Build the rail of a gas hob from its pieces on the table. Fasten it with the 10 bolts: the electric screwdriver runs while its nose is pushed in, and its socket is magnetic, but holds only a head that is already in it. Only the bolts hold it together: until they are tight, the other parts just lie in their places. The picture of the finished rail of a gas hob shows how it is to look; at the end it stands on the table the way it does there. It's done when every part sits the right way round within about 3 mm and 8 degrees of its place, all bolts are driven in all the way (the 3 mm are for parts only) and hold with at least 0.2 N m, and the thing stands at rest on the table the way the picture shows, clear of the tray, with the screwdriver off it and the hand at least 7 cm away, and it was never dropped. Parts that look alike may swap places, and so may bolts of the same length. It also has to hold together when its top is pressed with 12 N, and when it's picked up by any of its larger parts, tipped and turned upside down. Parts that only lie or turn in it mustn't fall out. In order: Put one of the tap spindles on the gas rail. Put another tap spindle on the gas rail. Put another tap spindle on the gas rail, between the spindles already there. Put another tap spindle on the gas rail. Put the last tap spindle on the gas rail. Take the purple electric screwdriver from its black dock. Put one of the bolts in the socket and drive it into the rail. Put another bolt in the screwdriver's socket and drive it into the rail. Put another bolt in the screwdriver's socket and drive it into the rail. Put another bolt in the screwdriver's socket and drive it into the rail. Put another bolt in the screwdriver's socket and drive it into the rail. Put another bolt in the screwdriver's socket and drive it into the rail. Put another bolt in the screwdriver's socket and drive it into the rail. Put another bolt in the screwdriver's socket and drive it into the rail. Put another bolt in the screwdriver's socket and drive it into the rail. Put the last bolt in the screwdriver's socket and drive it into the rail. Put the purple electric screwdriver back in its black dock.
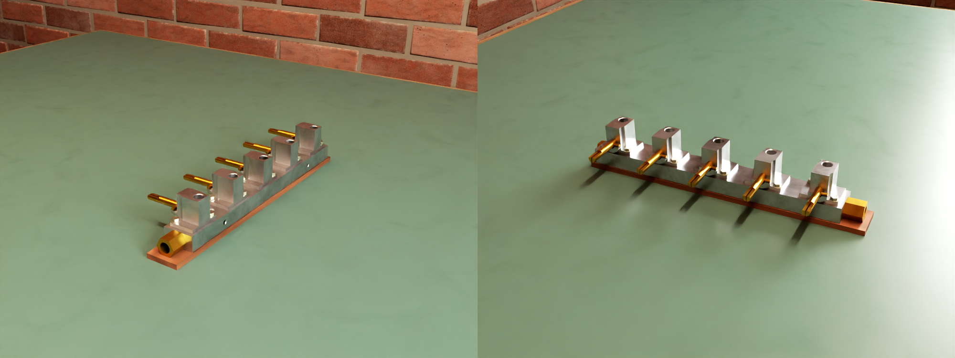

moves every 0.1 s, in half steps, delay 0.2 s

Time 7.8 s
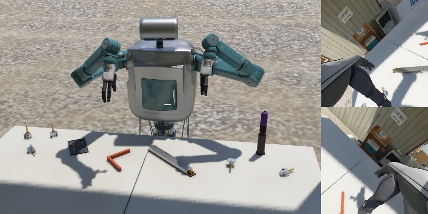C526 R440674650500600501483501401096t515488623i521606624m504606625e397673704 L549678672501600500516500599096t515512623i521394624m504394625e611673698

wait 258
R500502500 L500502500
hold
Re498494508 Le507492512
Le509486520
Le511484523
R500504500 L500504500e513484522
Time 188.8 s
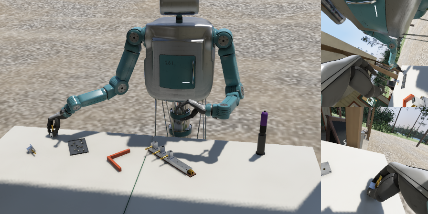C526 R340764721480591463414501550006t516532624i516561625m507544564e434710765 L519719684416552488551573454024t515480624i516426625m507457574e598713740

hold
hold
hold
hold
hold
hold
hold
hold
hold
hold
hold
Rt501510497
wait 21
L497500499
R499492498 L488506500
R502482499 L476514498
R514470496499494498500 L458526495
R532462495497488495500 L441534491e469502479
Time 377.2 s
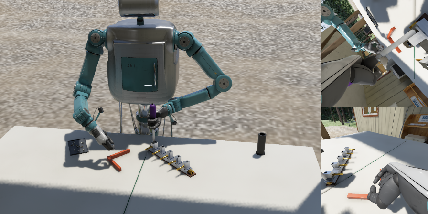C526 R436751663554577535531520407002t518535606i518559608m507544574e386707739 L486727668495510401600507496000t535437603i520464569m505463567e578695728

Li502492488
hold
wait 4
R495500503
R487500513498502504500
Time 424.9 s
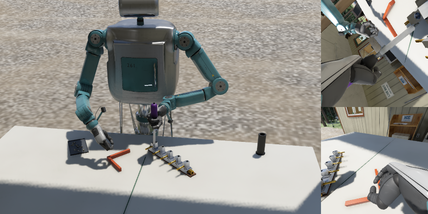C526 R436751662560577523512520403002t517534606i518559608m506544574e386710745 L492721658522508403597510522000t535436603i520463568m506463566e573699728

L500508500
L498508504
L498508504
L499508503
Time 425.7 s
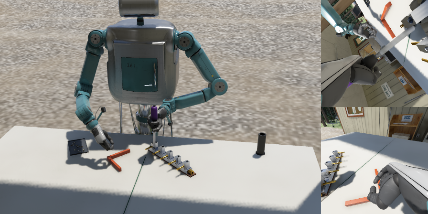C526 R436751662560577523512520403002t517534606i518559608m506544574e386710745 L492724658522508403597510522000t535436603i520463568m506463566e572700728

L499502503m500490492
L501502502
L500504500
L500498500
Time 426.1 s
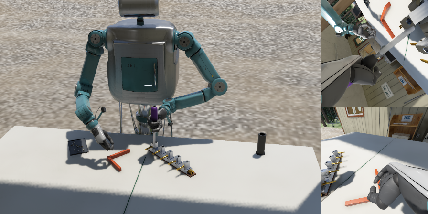C526 R436751662560577523512520403002t517534606i518559608m506544574e386710745 L492725658522508403597510522000t535436603i520463568m506463567e572700728

hold
L500498500
Li501492489
hold
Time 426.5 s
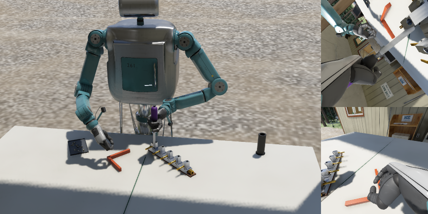C526 R436751662560577523512520403002t517534606i518559608m506544574e386710745 L492725658522509403597510522000t535436603i520463568m506463567e572700728

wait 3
L500500500
L499502498500500500500m499490491
L501502497
L502502499
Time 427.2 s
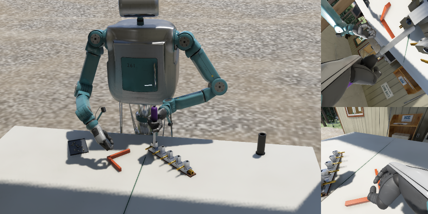C526 R436751662560577523512520403002t517534606i518559608m506544574e386710745 L492725658522508403597510522000t535436603i520463568m506463567e572700728

L503502501m500490491
L503502501
L503502501
L502502503
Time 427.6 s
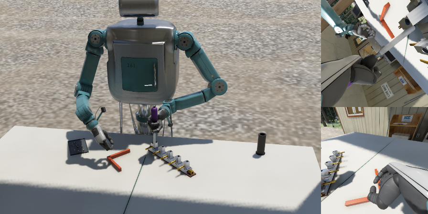C526 R436751662560577523512520403002t517534606i518559608m506544574e386710745 L492725657522508403597510522000t535436603i520463568m505463567e572701728

L500502504m501490491
L499502503
L498502501
L497502502
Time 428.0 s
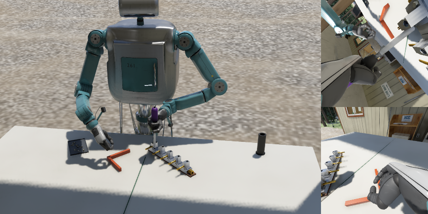C526 R436751662560577523512520403002t517534606i518559608m506544574e386710745 L492726658522508403597510523000t535436603i520463568m505463567e572701729

L496502500
hold
L497500499
L498502497
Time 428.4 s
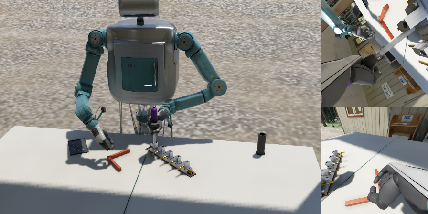C526 R436751662560577523512520403002t517534606i518559608m506544574e386710745 L492726658522508403597510522000t535436603i520463568m506463567e571701729

hold
L501500497
hold
L503500498
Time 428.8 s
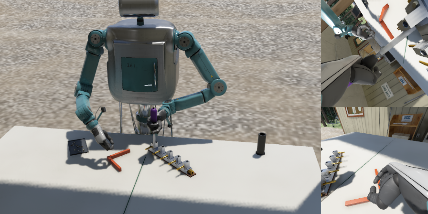C526 R436751662560577523512520403002t517534606i518559608m506544574e386710745 L491727657522508403597509522000t535436603i520463568m506463567e571701729

hold
L504500500
hold
L504500502m500490491
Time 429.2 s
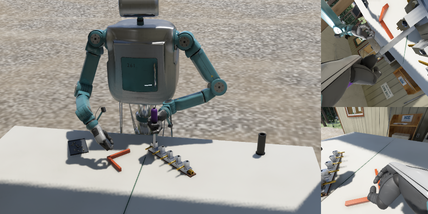C526 R436751662560577523512520403002t517534606i518559608m506544574e386710745 L492727657522508403597510522000t535436603i520463568m506463567e572701728

L502500503
L502500503
L499500503
L498500504
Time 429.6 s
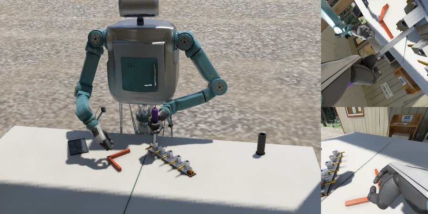C526 R436751662560577523512520403002t517534606i518559608m506544574e386710745 L492727658522508403597510523000t535436603i520463568m506463567e572701729

hold
L497502502
L494500501
L496500500
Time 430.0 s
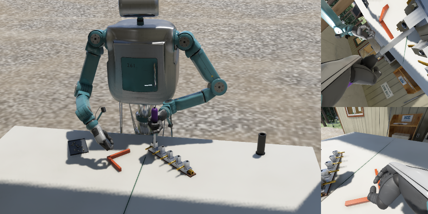C526 R436751662560577523512520403002t517534606i518559608m506544574e386710745 L492727658522508403597510523000t535436603i520463568m505463567e572701729

L499500498
L502500496
hold
hold
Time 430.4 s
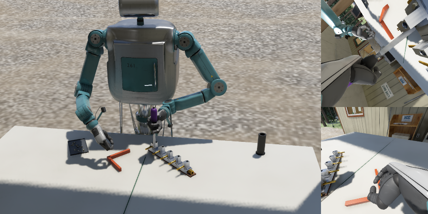C526 R436751662560577523512520403002t517534606i518559608m506544574e386710745 L492727658522508403597509522000t535436603i520463568m505463567e571701729

hold
hold
Le457546632
hold
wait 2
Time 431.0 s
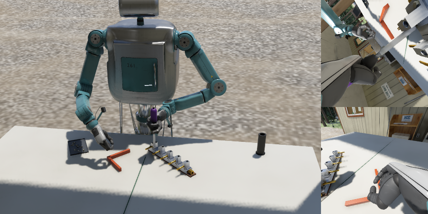C526 R436751662560577523512520403002t517534606i518559608m506544574e386709745 L490726657521508402597510521000t535436603i520463568m505462567e569704735

R491502501497498502500 Lm500490491
R477500509494496506500 L500502500
R452502521490490511500 L499504503498500501500
R432506531484484516500 L499508503i502492490
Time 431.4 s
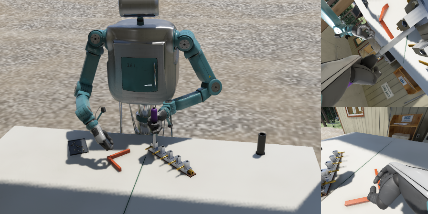C526 R435751662559577523512520403002t517534606i518559608m506544574e385709746 L492727657521508403597510522000t535436603i520463568m505462567e566707745

R418512539482480520500 L498510501499500498500
R415512545480480521500 L500510500
R412512544480480521500 L500510500
R412512540481480523500
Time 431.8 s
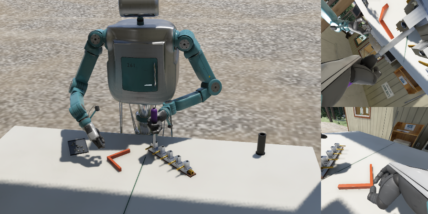C526 R421753668548586520520511403002t517534606i518559608m506544574e376707753 L492727658522507403597510522000t535436603i520463568m505462567e566707745

R411510538481480523500 L500508500
R411508543483478522500 L500508500i501492490
R407508548484478524500
R407510550484478524500 L501508502
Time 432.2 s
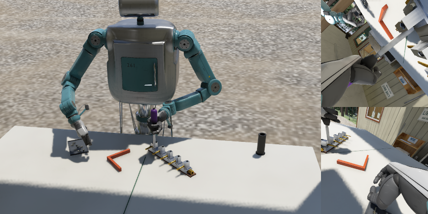C526 R402755677530595512534501406002t517534606i518559608m506544574e365701764 L492728657521508403597510522000t535436603i520463568m505462567e566707745

R411512550484480524500
R419510548485480523500
R436508537488484519500e481470534 L500508500
R454506525492490514500 L500510500
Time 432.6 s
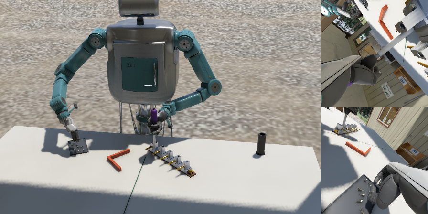C526 R381758687512599502548496413002t517534606i518559608m506544574e355691774 L492728658522508403597510522000t535436603i520463568m505462567e566707745

R476504514497494506500 L501508502
R491502505 Li502492490
hold
R499500498 L501508502m501491490
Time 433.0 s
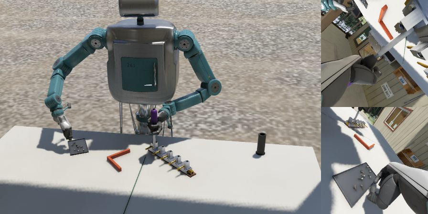C526 R370759693502600496556496418002t517534606i518559608m506544574e352686780 L492728658522508403597510522000t535436603i520463568m505462567e566707745

hold
R500500500
L501508502
hold
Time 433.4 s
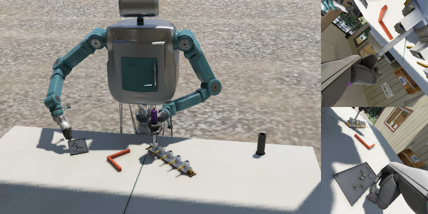C526 R370759693502600497557496418002t517534606i518559608m506544574e352686780 L492728658522508403597510522000t535436603i520463568m506463566e566707745

hold
L498508501m500490491
L500510500
L500510500
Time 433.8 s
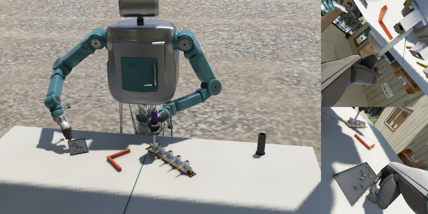C526 R370759694502600497556496418002t517534606i518559608m506544574e352686780 L492728658522508403597510522000t535436603i520463568m506463566e566707745

hold
hold
hold
hold
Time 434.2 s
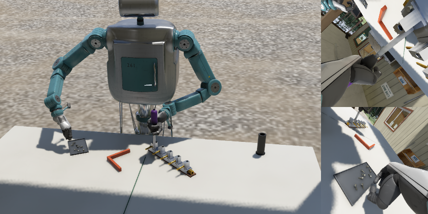C526 R370759694502600497556496418002t517534606i518559608m506544574e352686780 L492729658522508403597510522000t535436603i520463568m505463566e565707745

hold
hold
hold
hold
hold
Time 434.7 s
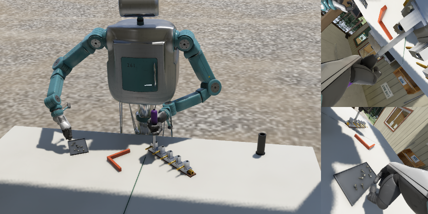C526 R370759694502600497556496418002t517534606i518559608m506544574e352686780 L492729657522508403597510522000t535436603i520463568m505463566e565707745

hold
hold
hold
hold
hold
hold
hold
Lm501490492
Li501492490
hold
hold
hold
hold
Lm500490491
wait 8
Li502492490
hold
hold
hold
hold
Lm501491490
hold
hold
hold
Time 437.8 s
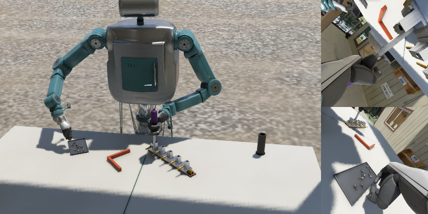C526 R370759694502600497556496418002t517534606i518559608m506544574e352686780 L492729657522508403597510522000t535436603i520463568m505462567e565707745

hold
hold
hold
Lm500490491
hold
hold
hold
hold
hold
hold
hold
hold
Li501492490
hold
hold
hold
hold
hold
hold
hold
hold
Li502492490
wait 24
R502502499501500502500
R505514501502498503500 L500504500499500498500
R512526505504496502500 L501498502500500500500
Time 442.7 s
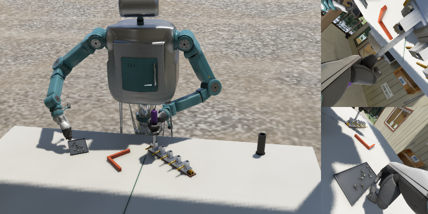C526 R370759694502600497556496418002t517534606i518559608m506544574e352686780 L492729657522508403597510522000t535436603i520463568m505463566e565707745

R513536506504496502500 L501492502500500500500
R511540503502498503500 L499488503
R507532500502498503500 L499486503500500500500
R504520502 L499484503
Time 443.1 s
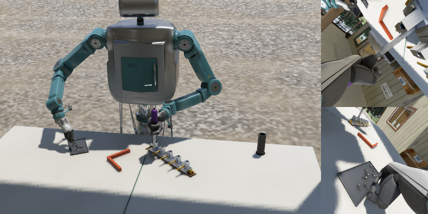C526 R372764694500600499558499419002t517534606i518559608m506544574e353688779 L492728658521509403597510522000t535436603i520463568m505463566e566707745

R501512502
R502508499 L500498500
Li501492489
hold
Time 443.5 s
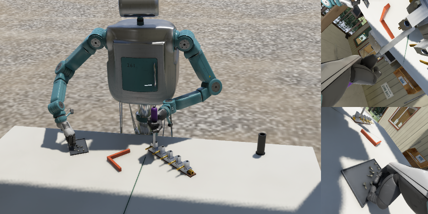C526 R373769695499600500559501419002t517534606i518559608m506544574e355691777 L492726658521508403597510522000t535436603i520463568m506463566e566707746

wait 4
R501504502
R501510502
R500514500
R500510500
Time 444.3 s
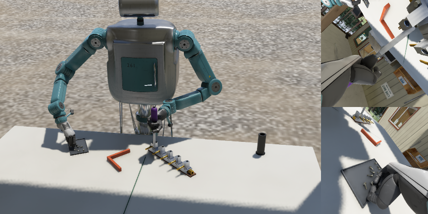C526 R373770695499600500559501419002t517534606i518559608m506544574e356692777 L492726658521508403597510522000t535436603i520463568m506463566e566707746

hold
R498506501
Rt501501501i500501502
R498504501
